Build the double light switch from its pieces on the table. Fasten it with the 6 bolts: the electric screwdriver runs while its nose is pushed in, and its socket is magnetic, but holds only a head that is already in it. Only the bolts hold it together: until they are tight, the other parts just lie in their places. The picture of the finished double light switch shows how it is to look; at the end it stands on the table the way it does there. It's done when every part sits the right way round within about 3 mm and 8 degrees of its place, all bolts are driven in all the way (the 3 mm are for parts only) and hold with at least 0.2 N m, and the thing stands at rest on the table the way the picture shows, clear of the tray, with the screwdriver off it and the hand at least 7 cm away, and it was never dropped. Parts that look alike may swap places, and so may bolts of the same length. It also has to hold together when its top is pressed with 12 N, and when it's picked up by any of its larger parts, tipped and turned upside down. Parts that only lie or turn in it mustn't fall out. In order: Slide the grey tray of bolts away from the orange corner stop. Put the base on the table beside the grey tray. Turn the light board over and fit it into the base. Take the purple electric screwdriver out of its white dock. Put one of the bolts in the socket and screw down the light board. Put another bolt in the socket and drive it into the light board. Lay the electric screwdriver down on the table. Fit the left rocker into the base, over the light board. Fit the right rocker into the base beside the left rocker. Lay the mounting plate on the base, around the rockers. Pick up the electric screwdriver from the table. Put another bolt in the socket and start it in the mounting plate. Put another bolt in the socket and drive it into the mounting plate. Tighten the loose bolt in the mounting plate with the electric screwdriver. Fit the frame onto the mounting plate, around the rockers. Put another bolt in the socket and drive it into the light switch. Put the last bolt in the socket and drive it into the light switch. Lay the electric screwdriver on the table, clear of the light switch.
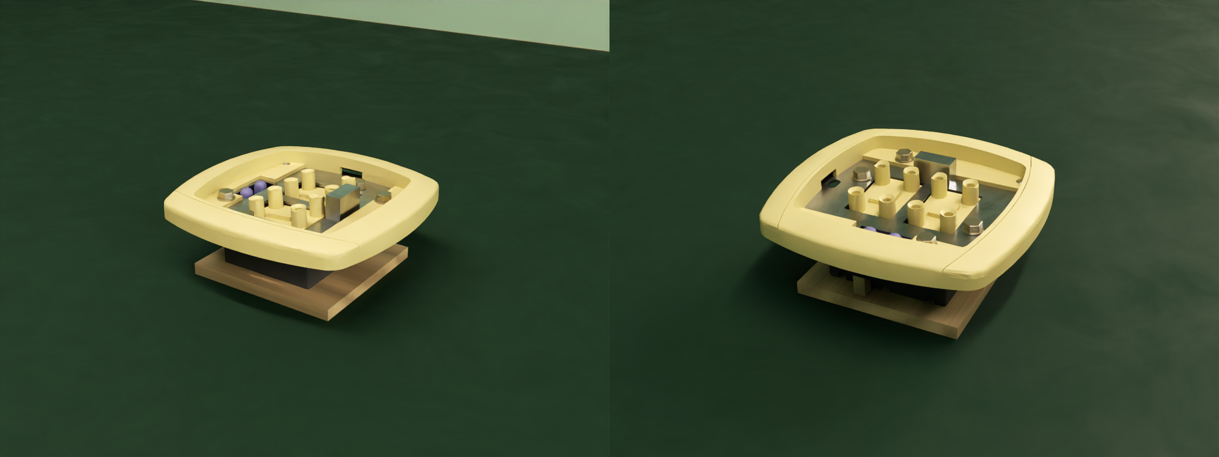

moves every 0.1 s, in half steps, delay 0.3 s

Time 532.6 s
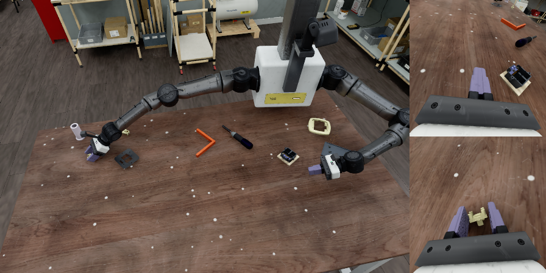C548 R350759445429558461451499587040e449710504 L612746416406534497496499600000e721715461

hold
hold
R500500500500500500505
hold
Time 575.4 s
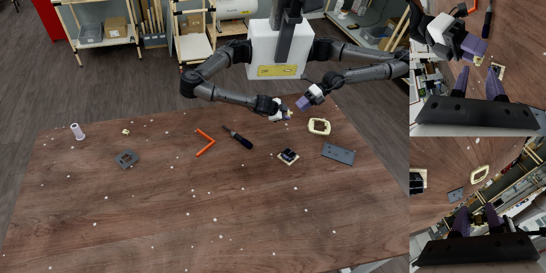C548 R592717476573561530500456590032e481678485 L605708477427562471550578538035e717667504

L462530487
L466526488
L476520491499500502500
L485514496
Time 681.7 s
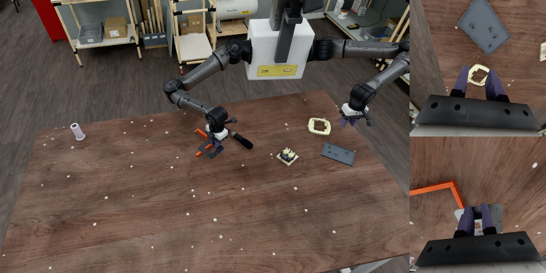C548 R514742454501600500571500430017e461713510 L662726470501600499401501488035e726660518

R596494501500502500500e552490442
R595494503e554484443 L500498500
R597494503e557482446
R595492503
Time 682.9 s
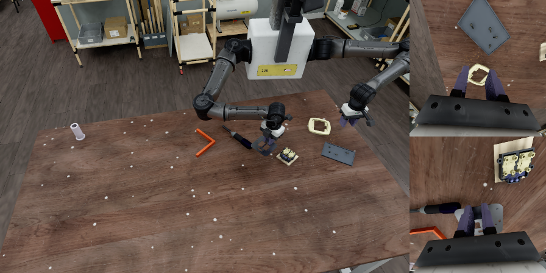C548 R577739456501600501570500428017e503707477 L662726470501600499401501487035e726660517

R577500500
R558506500
R535510500
R516512501
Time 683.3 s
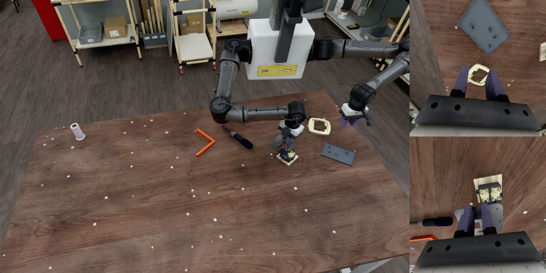C548 R597738456501600501570500428017e521706472 L662726470501600499401501487035e726660517

hold
R500502500
hold
hold
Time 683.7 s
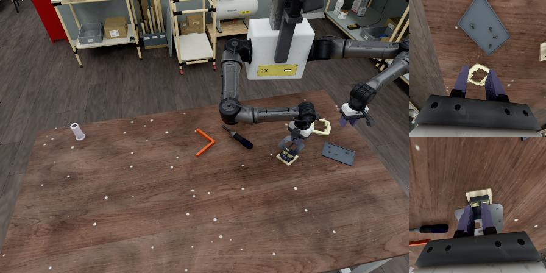C548 R604740456501600500570500428017e526707472 L662726470501600499401501487035e726660517

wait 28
R500500500
R500506500
R500512500499502502500
R500518500
R500524500
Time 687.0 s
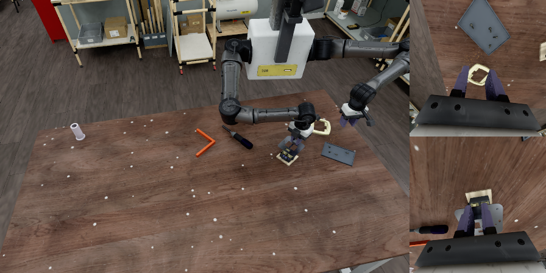C548 R604740456501600500570499428017e526708472 L662726470501600499401501487035e726660517

R500526500
R500526500499502502500
R500526500
R500524500
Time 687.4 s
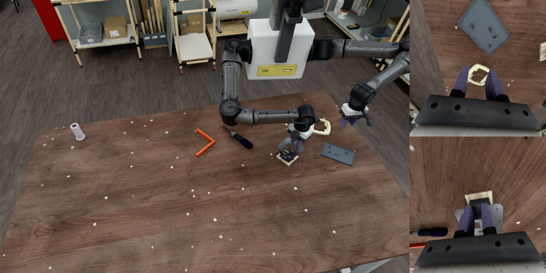C548 R604745456500600500569500428017e526710473 L662726470501600499401501487035e726660517

R499518502
R499512502
R500506500
hold
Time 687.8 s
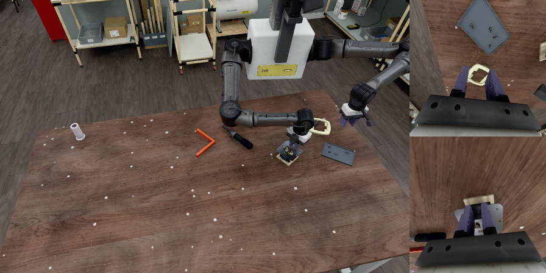C548 R604750456499600500569500427017e526713474 L662726470501600499401501487035e726660517

R499502498
hold
R501502498
hold
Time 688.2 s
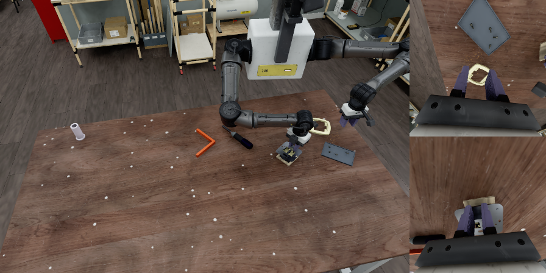C548 R604751456499600500569500427017e526713474 L662726470501600499401501487035e726660517

R501502498
R501502498
hold
hold
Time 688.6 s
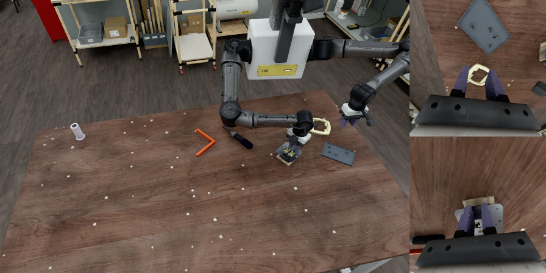C548 R604751456499600500569500427017e526713474 L662726470501600499401501487035e726660517

R499500502
L500500500
hold
hold
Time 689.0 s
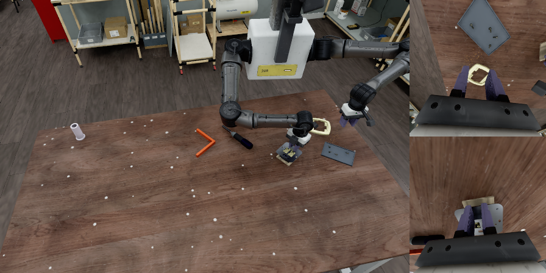C548 R604752456499600500569500427017e526714474 L662726470501600499401501487035e726660517

hold
hold
hold
hold
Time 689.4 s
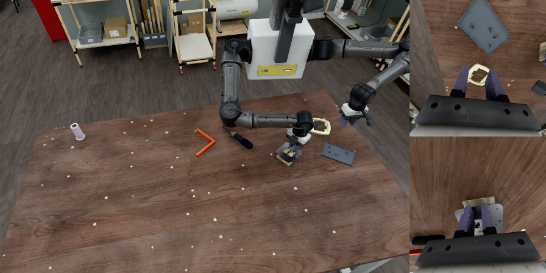C548 R604752456499600500569500427017e526714474 L662726470501600499401501487035e726660517

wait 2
R500500500
R500502500
R500506500
R500506500
R500506500
R500506500
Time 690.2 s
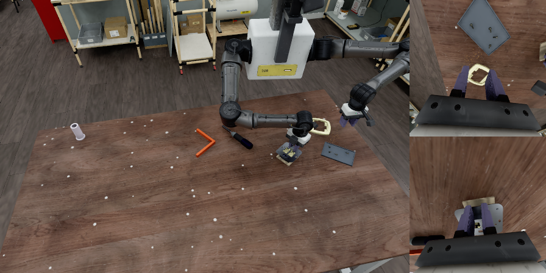C548 R604752456499600500569500427017e526714474 L662726470501600499401501487035e726660517

R500504500e499496498
R500502500
R498502499500500500515
R500502500500500500507
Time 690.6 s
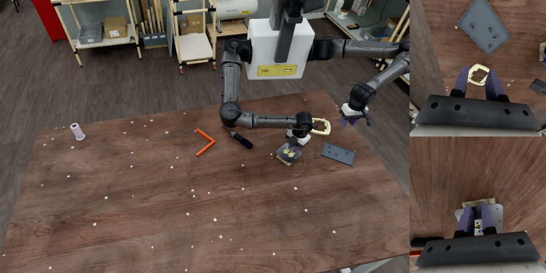C548 R604754456500600500568500427017e526714474 L662726470501600499401501487035e726660518

hold
hold
hold
hold
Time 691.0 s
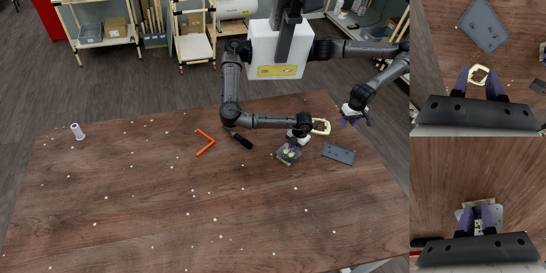C548 R604754456499600500568500427019e526714474 L662726470501600499401501487035e726660518

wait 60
R500498500
R500494500
R498486499
R498472499500496500500
R496462501502490501538
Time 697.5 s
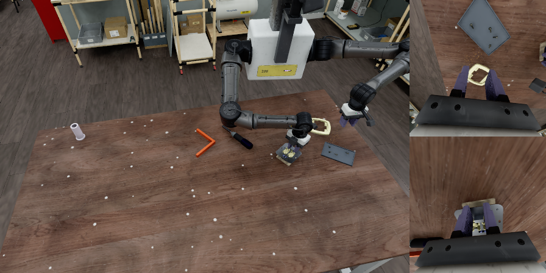C548 R604753456499600500568500427024e526714474 L662726470501600499401501487035e726660518

R491462502501478502500
R487468502501464502500
R480482503504450501500
R476494503506440502500
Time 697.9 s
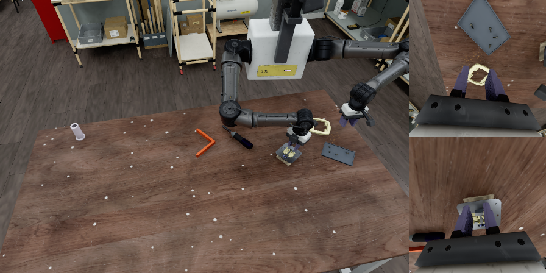C548 R604747456499600501572501431024e525710473 L662726470501600499401501487035e726660518

R474498503507436504500
R474500503507434504500e482482499
R474502503508434502500
R474500503508434500500
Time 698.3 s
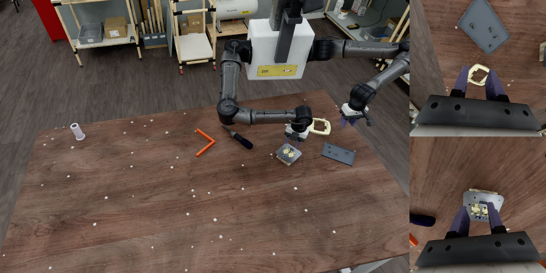C548 R599744457497600502594504465046e522707472 L662726470501600499401500487035e726660518

R476500503508434500500
R474500503508434500500
R476500503510434501500
R474500503510434501500
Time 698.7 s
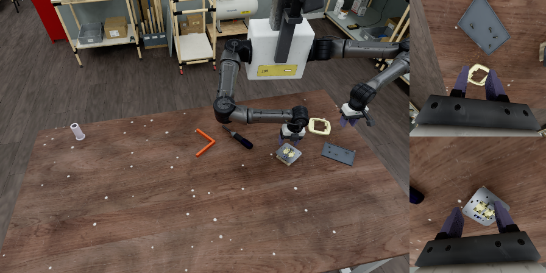C548 R593744457493600506598505521062e517704472 L662726470501600499401500487035e726660518

R474500503511436499500
R474500505511436497500
R476500505511434497500
R474500503511434497500e483488501
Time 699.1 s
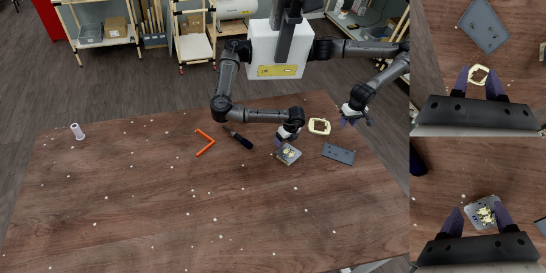C548 R588744457490599509580503560062e513703473 L662726470501600499401501487035e726660518

R476500503511436497500
R474500503513436498500
R476500503514436496500e483476501
R476500503514436496500e484466499
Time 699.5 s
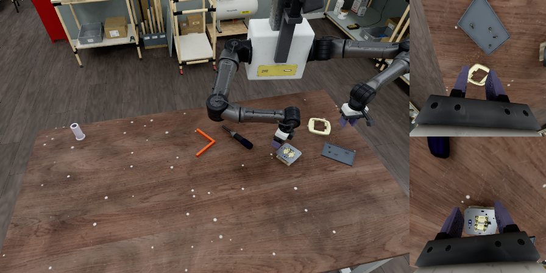C548 R582744458487598512541495591062e509702474 L662726470501600499401501487035e726660518

R474498503514436496500
R474500503514436494500
R476500503517436492500
R476500503517436492500
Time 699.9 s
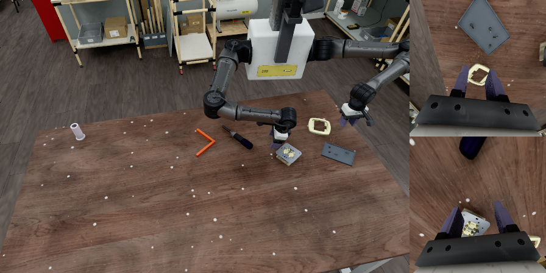C548 R577744458484598515494484599062e505697474 L662726470501600499401501487035e726661518

R476500503515436492500e484494506
R476500503515436492500
R474500503517436492500
R474502505517436492500e484494506
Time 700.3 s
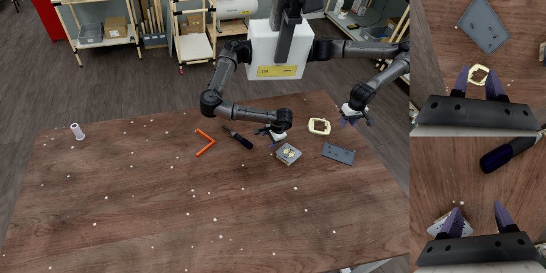C548 R572744459481597518447475581062e501697475 L662726470501600499401500487035e726660518

R476500505517436490500e484474504
R474500503518438489500
R475500501520438489500
R474500503520438489500e484498506
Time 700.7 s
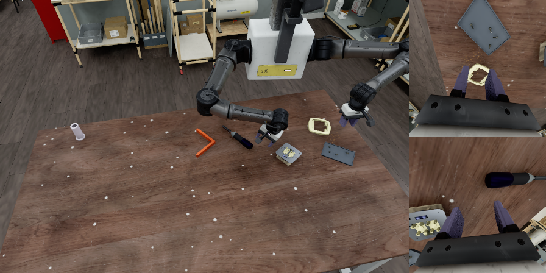C548 R567744460478596520415472544062e498694476 L662726470501600499401501487035e726660517

R474498505518438487500
R474498505518438487500
R476500503520438487500e486494506
R476502503520440487500e488476505
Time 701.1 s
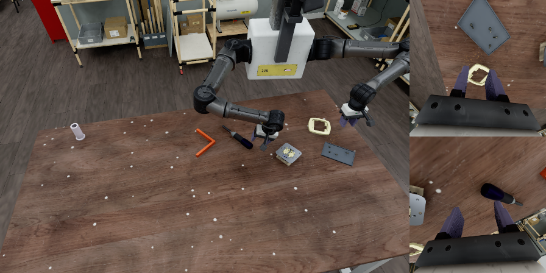C548 R562744461477595523403477496062e494694478 L662726470501600499401501487035e726661518

R479500502518446487500
R483500501516454488500
R487502502510468493500
R493498502506482495500
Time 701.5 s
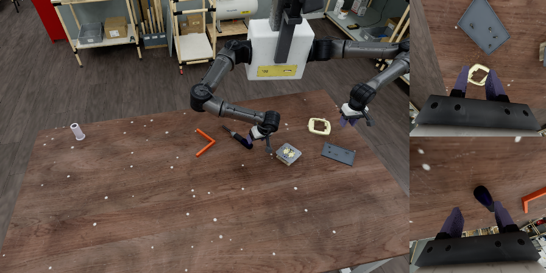C548 R556744462475593526414491450062e491691479 L662726470501600499401501487035e726659517

R498498501502492499500
hold
R500500500500500500500
hold
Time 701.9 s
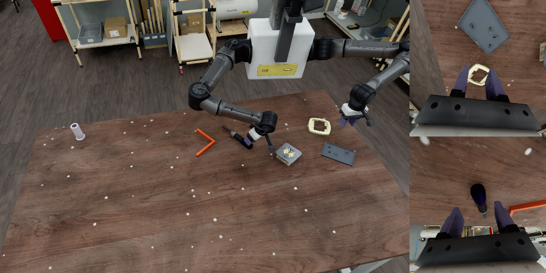C548 R554744463475593527426499433062e489691480 L662726470501600499401501487035e726660517

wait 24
R498508501
R493520504
R489534509e490510505
R486546513
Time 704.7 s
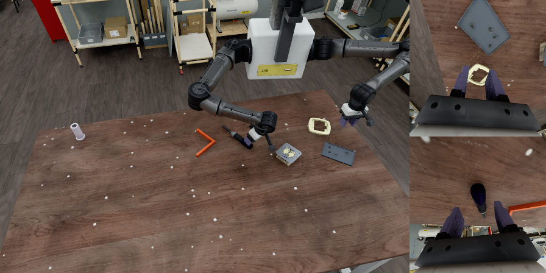C548 R554745463475593527426499433062e489692480 L662726470501600499401501487035e726660517

R483550514500502500500
R485550514
R488540511
R494526507
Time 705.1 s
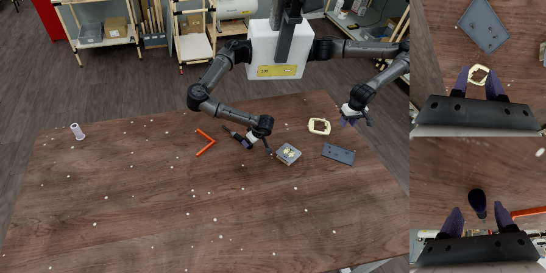C548 R551754465475593527426500433062e487696482 L662726470501600499401500487035e726660518

R497512503
hold
hold
R500500500500500500460
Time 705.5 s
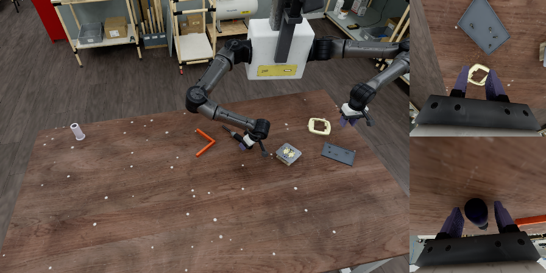C548 R549760467475593527426500433062e486699483 L662726470501600499401501487035e726660518

R500500500500500500460
R500500500500500500460
R500500500500500500460
R500500500500500500460
R500500500500500500460
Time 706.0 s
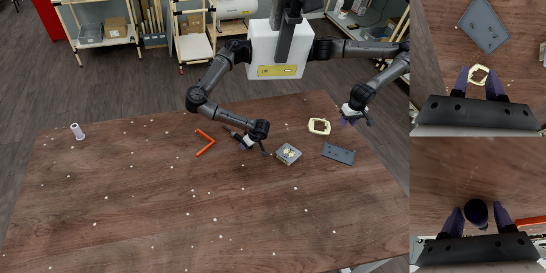C548 R549760467475593527426499433051e486699483 L662726470501600499401501487035e726660518

R500500500500500500490
R500500500500500500490
R500500500500500500490
hold
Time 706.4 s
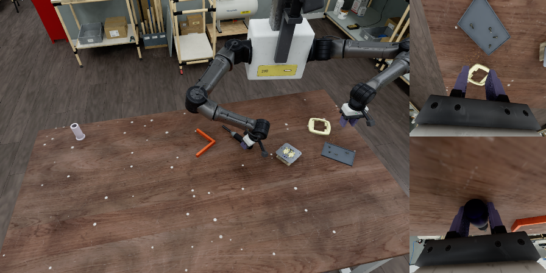C548 R549760467475593527426499433037e485699483 L662726470501600499401501487035e726660518

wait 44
L500500500500500500474
R500494500 L504512495503494503500
R500484500 L507526490505482504500
R501466498498500499500 L511542482509468505500
R504446495499500498500 L514556475513460506500
R513432491493500494500 L515564469516454509500e496542478
R526424489485500487500 L513566468516454509500e497550480
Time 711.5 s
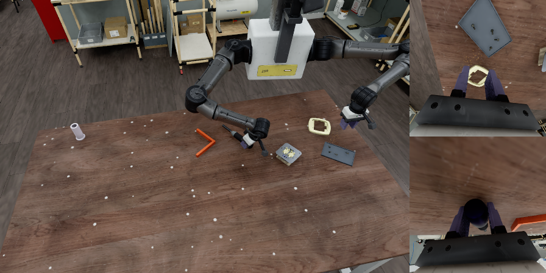C548 R549757467475593526426499433037e485698483 L663731468498600504403499474025e726663516

R540420485475500478500e491458502 L515566469514454508500
R552420480469500472500 L515564469514454508500
R559420476464500467500 L514552475513460506500
R564422473461500464500 L512538481509470505500
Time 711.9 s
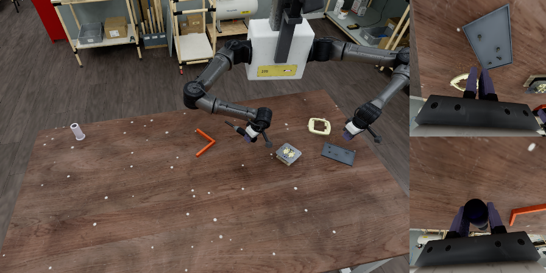C548 R555741465485598515425499433037e483690483 L666746460488598513418498443008e725673511

R568424474457500462500 L508522488503484503500
R572426475454500459500
R574430474454500457500
R577436470452498457500 L500500500
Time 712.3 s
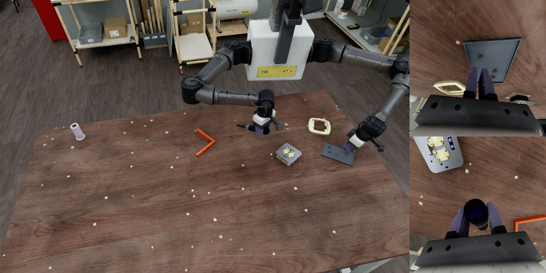C548 R568724460512598485425499434037e482685484 L669754456481597517433500426008e724678509

R578440469450498456500
R577440470450500456500 L500500500
R570442475455500460500
R561446478461500464500
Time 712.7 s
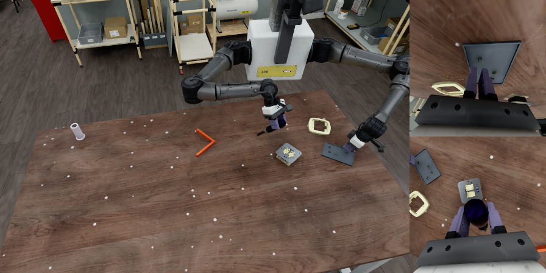C548 R584710454541577452425499434037e484686483 L669754456481597517433500425008e724678509

R544458484470500473500
R528472491480500482500
R514486496490500491500
hold
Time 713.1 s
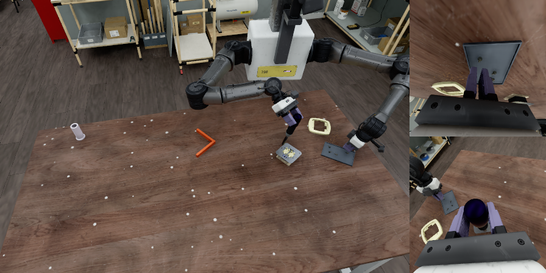C548 R597699450558548434425499434037e489692480 L669754456481597517433500426008e724678509

hold
hold
R501498498498500499500
hold
R500500500
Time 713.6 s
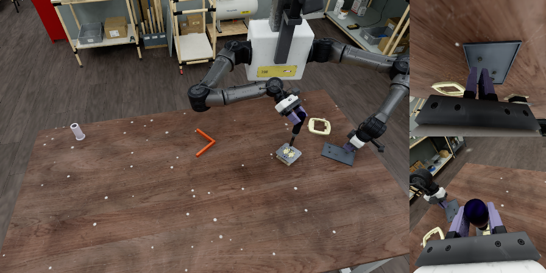C548 R599698449560543432425499434037e490693479 L669754456481597517433500426008e724678509

hold
hold
hold
hold
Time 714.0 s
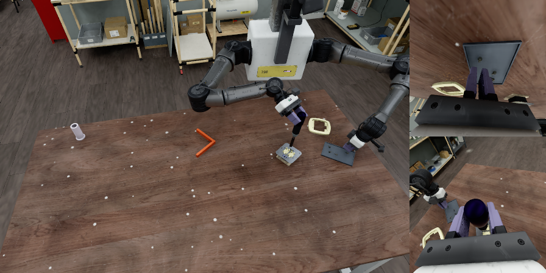C548 R599698449560542432425499434037e491693479 L669754456481597517433500426008e724678509

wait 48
L500504500
L498512501500498500500
L495522503
L493526504500498500500
L495524503
L497518503500498500500
